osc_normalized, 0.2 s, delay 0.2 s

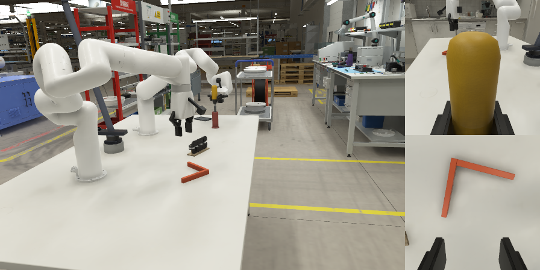R 442 -249 189, 1 0 -100, -42 -91 0, 54. L 448 504 188, -17 -98 -9, -99 17 0, 35. Camera 764 -1432 507, -20 94 -27, 98 19 -4

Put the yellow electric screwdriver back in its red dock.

[0.000, 0.001, 0.000, 0.000, 0.000, 0.000, -0.22, 0.003, 0.008, -0.086, 0.000, 0.000, 0.000, 1.00]
